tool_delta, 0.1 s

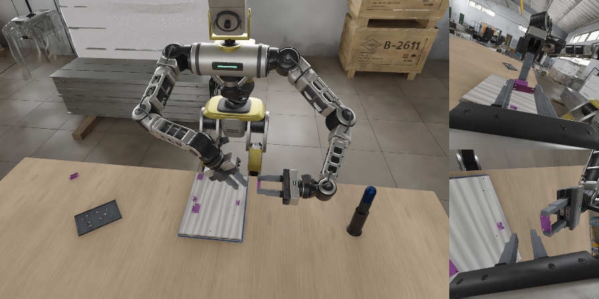R 30 700 670, 58 81 -2, 80 -57 -18, 26. L 99 697 664, -99 -3 11, 12 -18 98, 42. Base. Camera 1590, -2 63 77, 100 3 0

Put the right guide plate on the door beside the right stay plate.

R498525479463507504500 L501503505499510501489 B500500500
